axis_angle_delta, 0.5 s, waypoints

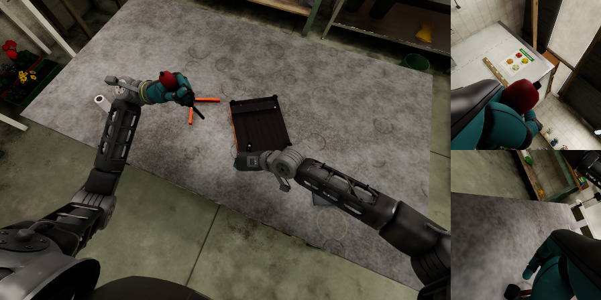R 439 40 46, 34 15 -93, -42 91 0, 15, tips 15 26 124, 15 68 125, 7 43 74, -10 40 66. L 415 207 368, -52 -84 17, -83 46 -31, 0, tips 35 -62 103, 20 -36 70, 6 -35 69, -9 -32 64. Base. Camera 211 22 738, 33 14 -93, 40 -92 0

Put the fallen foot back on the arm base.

right position: 0.5 0.5 -2.4; rotation: 0.05 -0.46 0.89 0.1; gripper: 1.5; thumb: 0.0 0.0 0.0; index: 0.0 0.0 0.0; middle: 0.0 0.0 -0.1; ring: 0.0 0.0 0.0
left position: 0.0 0.0 0.0; rotation: 0.74 -0.67 0.05 0.4; thumb: 0.0 -0.1 0.0; index: 0.2 -1.0 -1.4; middle: 0.0 -0.8 -1.1; ring: 0.0 -1.1 -0.9
base: 0.1 0.0 0.0
